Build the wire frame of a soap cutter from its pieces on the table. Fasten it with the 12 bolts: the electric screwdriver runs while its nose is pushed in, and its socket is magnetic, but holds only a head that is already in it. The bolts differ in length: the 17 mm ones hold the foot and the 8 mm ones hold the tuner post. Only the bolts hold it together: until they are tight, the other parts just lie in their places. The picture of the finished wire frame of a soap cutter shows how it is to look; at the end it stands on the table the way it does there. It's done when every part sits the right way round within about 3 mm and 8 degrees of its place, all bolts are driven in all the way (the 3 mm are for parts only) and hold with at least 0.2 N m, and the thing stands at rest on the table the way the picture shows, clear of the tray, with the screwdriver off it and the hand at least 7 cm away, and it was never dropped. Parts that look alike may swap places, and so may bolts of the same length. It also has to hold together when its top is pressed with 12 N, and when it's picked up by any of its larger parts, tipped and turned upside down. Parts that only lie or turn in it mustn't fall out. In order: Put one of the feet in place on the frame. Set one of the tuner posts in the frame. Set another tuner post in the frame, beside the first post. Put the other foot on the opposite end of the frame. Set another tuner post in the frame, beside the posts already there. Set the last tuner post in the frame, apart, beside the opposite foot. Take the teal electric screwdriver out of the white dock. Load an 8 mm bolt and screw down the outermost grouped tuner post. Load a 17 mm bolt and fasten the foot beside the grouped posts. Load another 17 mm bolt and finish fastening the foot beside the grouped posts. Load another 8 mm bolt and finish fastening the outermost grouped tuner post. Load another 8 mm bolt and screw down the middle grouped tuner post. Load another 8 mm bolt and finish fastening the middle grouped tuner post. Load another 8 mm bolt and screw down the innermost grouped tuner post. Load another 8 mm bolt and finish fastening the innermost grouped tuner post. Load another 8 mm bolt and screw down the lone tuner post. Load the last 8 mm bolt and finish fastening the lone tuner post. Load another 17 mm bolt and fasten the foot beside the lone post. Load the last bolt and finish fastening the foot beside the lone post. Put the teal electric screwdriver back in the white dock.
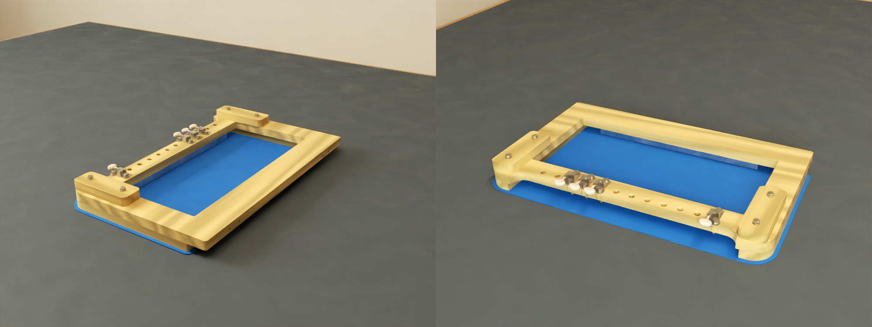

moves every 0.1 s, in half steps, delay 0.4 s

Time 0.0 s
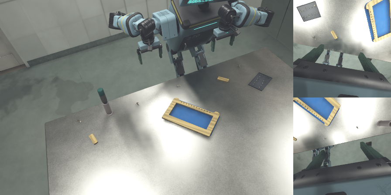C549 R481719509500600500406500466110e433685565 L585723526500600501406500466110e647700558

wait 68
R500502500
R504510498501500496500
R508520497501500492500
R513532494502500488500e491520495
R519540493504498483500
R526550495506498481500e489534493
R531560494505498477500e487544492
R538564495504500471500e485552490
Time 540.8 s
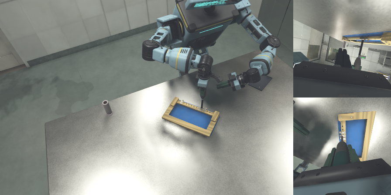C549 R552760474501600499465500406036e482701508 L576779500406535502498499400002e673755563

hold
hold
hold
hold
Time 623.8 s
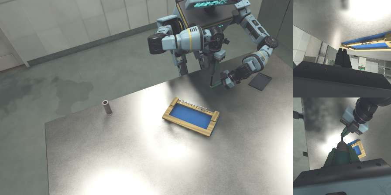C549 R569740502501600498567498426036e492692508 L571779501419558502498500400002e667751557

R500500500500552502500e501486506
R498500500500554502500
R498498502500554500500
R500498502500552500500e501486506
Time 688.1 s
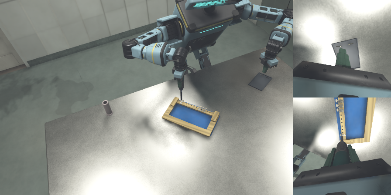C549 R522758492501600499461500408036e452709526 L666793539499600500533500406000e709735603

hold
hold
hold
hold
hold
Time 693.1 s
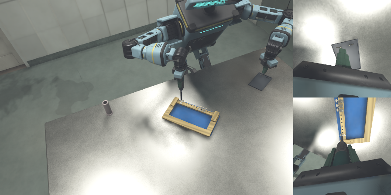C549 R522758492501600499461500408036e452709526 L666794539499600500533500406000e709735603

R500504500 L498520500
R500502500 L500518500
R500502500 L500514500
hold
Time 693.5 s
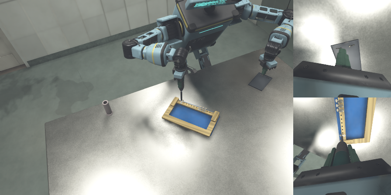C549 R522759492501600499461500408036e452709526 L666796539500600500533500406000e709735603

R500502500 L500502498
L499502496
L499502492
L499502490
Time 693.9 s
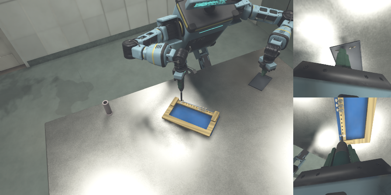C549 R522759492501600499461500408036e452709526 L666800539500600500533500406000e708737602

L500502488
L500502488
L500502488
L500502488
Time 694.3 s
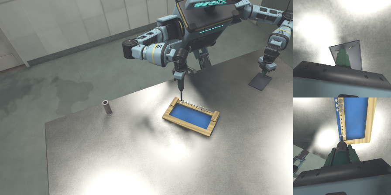C549 R522759492501600499461500408036e452709526 L666800538500600500533500406000e708737602

L501502490
L501502490
L499500490
L499500494
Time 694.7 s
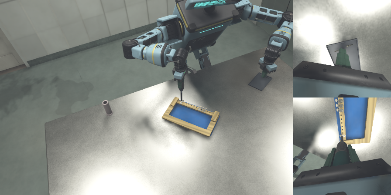C549 R522759492501600499461500408036e452709526 L666800535500600500533500406000e707737599

L500498498
L500492498
L500484498
L500476500
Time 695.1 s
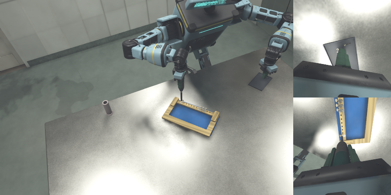C549 R522759492501600499461500408036e452709526 L666801533500600500533500406000e707738598

L500474500
L500476500
L500482500
L500490500
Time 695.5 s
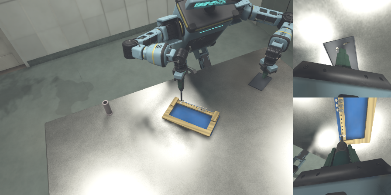C549 R522759492501600499461500408036e452709526 L665799533500600500533500406000e707737598

hold
hold
hold
hold
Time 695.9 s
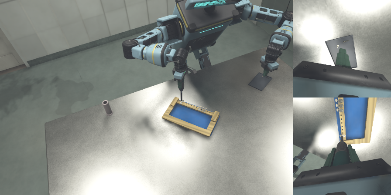C549 R522759492501600499461500408036e452709526 L666794533500600500533500406000e707735598

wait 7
R500500500
hold
hold
R502500502
hold
hold
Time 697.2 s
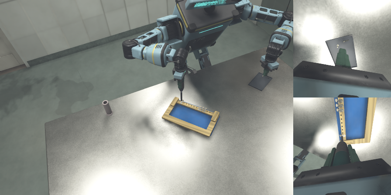C549 R522759492501600499461500408036e452709526 L665794533500600500533500406000e707735598

hold
hold
R500498500
hold
hold
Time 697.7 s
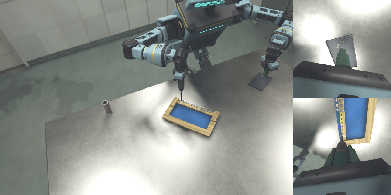C549 R523760492501600499461500408036e453709526 L665794533500600500533500406000e707735598

R500498500
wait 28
R500498500 L500498500500502500500
R500502500e500494502 L498494498500510500500
R500506500 L497490494500524500514e499490494
R500508500 L496484488500542500509
R502510500 L494480483500556500500
R500512500 L491478481500568500500
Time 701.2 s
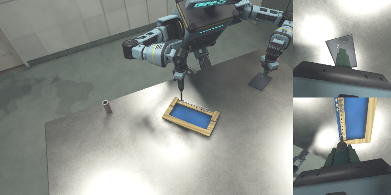C549 R523760492501600499461500408036e452709526 L665793533500600500532500405000e707735598

L491474479500576500500
R500508500 L491472477502580500500e491482477
L489470477502582500500
R500508498 L491472479500574500500
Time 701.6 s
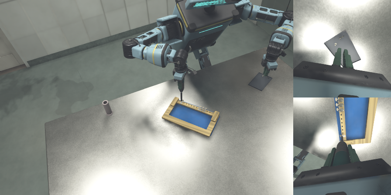C549 R523761492500600499461500408036e453708526 L664790530500600500498500400008e706733595

L494482485500560500500
L496486486500542500500
L497492492500526500500
R500508498 L499496496
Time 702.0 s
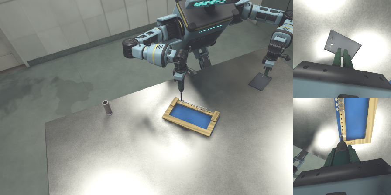C549 R523762492501600500461500408036e453708526 L662783525500600501438500422008e704730590

hold
R500508500 L500500498500500500500
hold
hold
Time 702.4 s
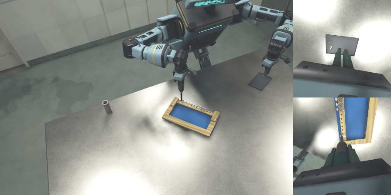C549 R523762492501600500461500408036e453708526 L661781523500600500422500437008e703729588

hold
hold
hold
hold
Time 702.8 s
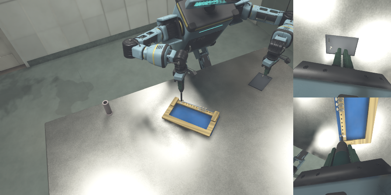C549 R523762492501600500461500408036e453708526 L661781523500600500422500437008e703729588

R500508500
hold
hold
hold
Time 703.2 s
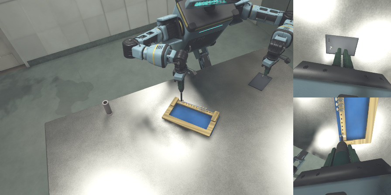C549 R523762492501600500461500408036e453708526 L661781523500600500422500437008e703729588

hold
hold
R500508500
hold
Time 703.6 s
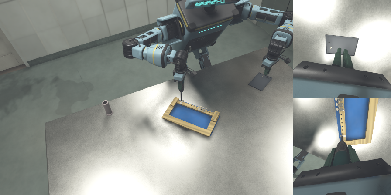C549 R523762492501600499461500408036e453708526 L661781523500600500422500437008e703729588

hold
hold
hold
hold
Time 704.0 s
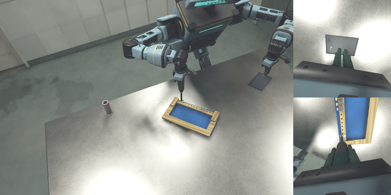C549 R523762492501600499461500408036e453708526 L661781523500600500422500437008e703729588

hold
hold
hold
hold
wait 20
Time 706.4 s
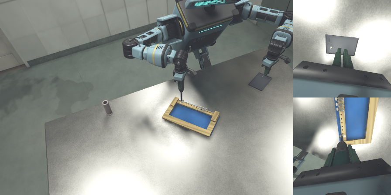C549 R523762492501600499461500408036e453708526 L661781523500600500422500437008e703729588

hold
hold
hold
hold
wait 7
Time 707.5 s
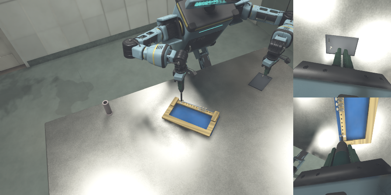C549 R523762492501600499461500408036e453708526 L661781523500600500422500437008e703729588

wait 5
L502502502500496500500
R500504500500498498500 L504504503500486500500
R500500500500496498500 L509508507500470500492
R500494500500494500500 L514510514500448500500e510498517
R502492500500494500500 L519514522500428500500
R500490500 L523516525500414500500
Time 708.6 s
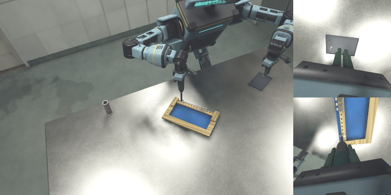C549 R523762492501600499461500408036e453708526 L662781524500600500424500435008e703729588

R500486500 L526518527500408500500
L526524529500406500500e513506537
L526528527500416500500
L521532520500438500500
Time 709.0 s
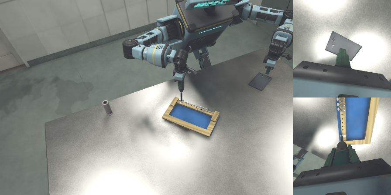C549 R523761492501600500465500407036e453709526 L666784528500600500466500406000e706730593

L512530513500460500500
L507522505500482500500
L502516502500494500500
hold
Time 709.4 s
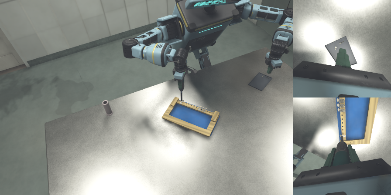C549 R523760492501600499464500407036e453708526 L671789533500600500520500402000e708731599

L500502500
hold
hold
hold
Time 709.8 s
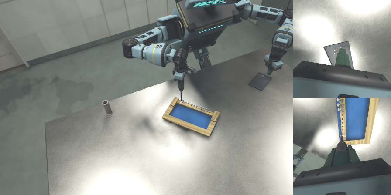C549 R523760492501600499464500407036e453708526 L672794534500600500533500406000e708734601

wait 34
L500502500
L500508500
L500512500
L500516500
L500518500
L500520500
L500520498
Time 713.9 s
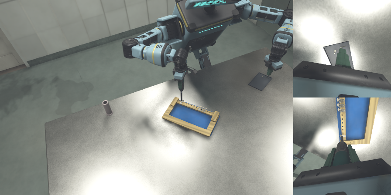C549 R523760492501600499464500407036e453708526 L672794534500600500533500406000e708734601

L500518500
L500512500
hold
L498504502
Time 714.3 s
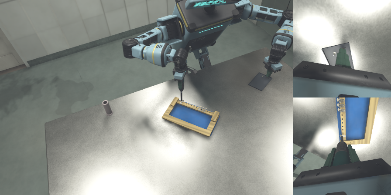C549 R523760492501600499464500407036e453708526 L672798533500600500533500406000e708736601

L495504505
L493504505
L491504507
L489502507
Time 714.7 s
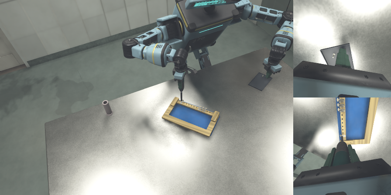C549 R522760492501600499464500407036e453708526 L672800533500600500533500406000e708737601

L489502507
L489504507
L489504507
L491504507
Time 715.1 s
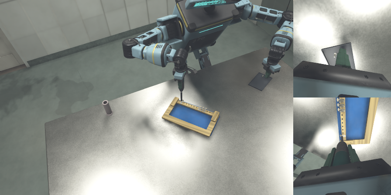C549 R523760492501600499464500407036e453708526 L670800534500600500533500406000e708737601

L491504507e502494500
L493504505
hold
L498498502
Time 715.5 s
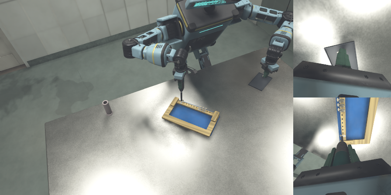C549 R522760492501600499464500407036e453708526 L668800536500600500533500406000e708737601

L498492502
L500482500
R500498500 L500472500
L500472500
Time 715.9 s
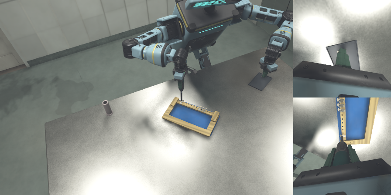C549 R523760492501600499464500407036e453708526 L667800536500600500533500406000e708736601

L500476500
L502484500
hold
hold
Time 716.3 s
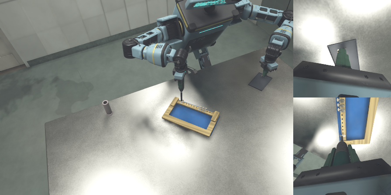C549 R523760492501600499464500407036e453708526 L667797536500600500533500406000e708735601

hold
hold
hold
hold
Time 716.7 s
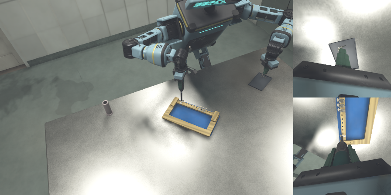C549 R523760492501600499464500407036e453708526 L667793536500600500533500406000e708734601

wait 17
L498498498500504500500
L498496496500512500500
L497492490500526500514
L494486485500544500509
L491478479500560500500
L490474473500570500500e493484475
L490472471500576500500
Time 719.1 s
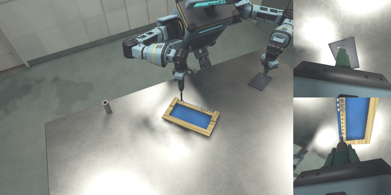C549 R523760492501600499464500407036e453708526 L666793536500600500527500404000e708734600

L488470469500582500500
L486472472500582500500
L488474473500572500500
L493480479500556500500e491486479
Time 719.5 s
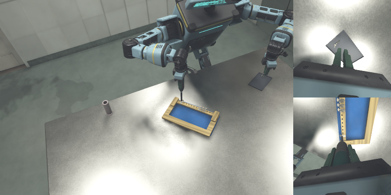C549 R523760492501600499464500407036e453708526 L665788531500600500482500402008e707732596

L496486484500538500500
L497494492500522500500
hold
L500500500500502500500
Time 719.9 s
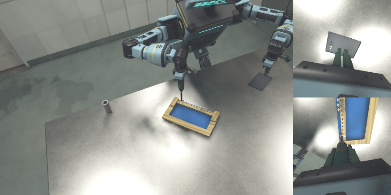C549 R523760492501600499464500407036e453708526 L662782525500600500432500426008e704730590

hold
hold
hold
hold
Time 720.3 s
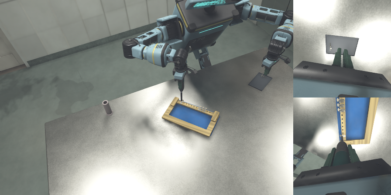C549 R523760492501600499464500407036e453708526 L662781523500600501422500437008e703728588

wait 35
L502502504500498500500
L505508511498494498500
L511518525496488497500
L517530538493480493500
L520542546493474491500
L520550546493474491500
L517550536493478493500
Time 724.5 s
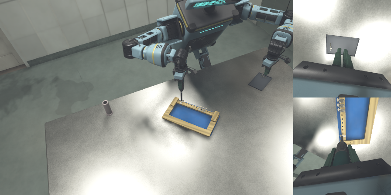C549 R523760492501600499464500407036e453708526 L662782524500600500424500435008e704729589

L511544525495486495500
L506534513498492498500
L502524504
L502514500
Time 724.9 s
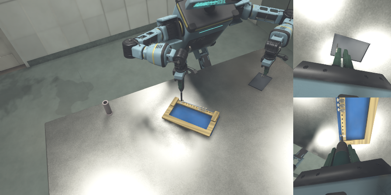C549 R523760492501600499464500407036e453708526 L666790533507600495436501423008e708732598

hold
hold
hold
hold
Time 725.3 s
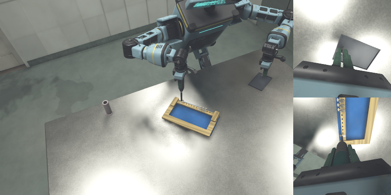C549 R523760492501600499464500407036e453708526 L668798536509599494442500419008e708735601

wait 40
L500496500
L500490500498500498500
L498488502498494496500e502490498
L496490502498486496500
L495498505497480494500
L495504507495474491500
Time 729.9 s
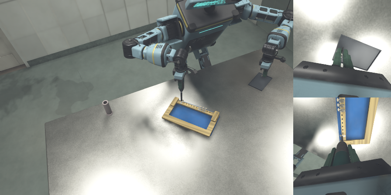C549 R523760492501600499464500407036e453708526 L668798536509599494441500419008e708735601

L497508506495476491500
L497508504495484495500
L498506502498492498500
hold
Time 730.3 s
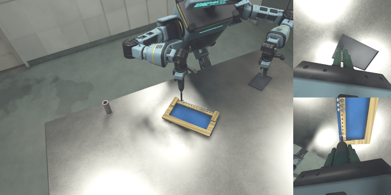C549 R523760492501600499464500407036e453709526 L667796537513599493449500414008e708734600

hold
hold
hold
hold
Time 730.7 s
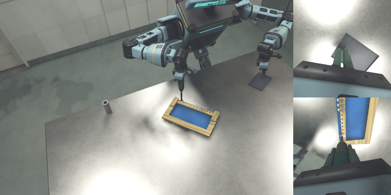C549 R523760492501600499464500407036e453709526 L666798538518598492461500408008e708736599

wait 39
L500498500
L500494500
L502488500499496496500
L504486499498490488500
L504492499495486480500
L506504501492480473500
L506510503490478473500
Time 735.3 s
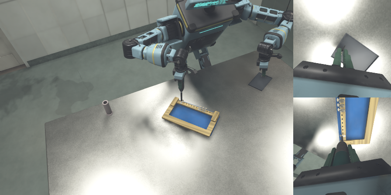C549 R523760492501600499464500407036e453709526 L667797538519598492461500408008e708735599

L504510501491482479500
L502506500496490488500
L502502500499496494500
Le499494496
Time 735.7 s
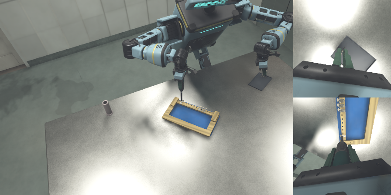C549 R523760492501600499464500407036e453709526 L668796538532594491470501404008e706736595

hold
hold
hold
hold
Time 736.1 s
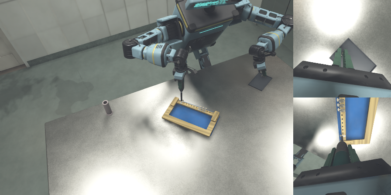C549 R523760492501600499464500407036e453709526 L668798538543590491479500402008e704738591

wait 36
L500502502500498500500
L500504502500494500500
L500508502500490500500
L498510502500486500500
L500512502500484500500
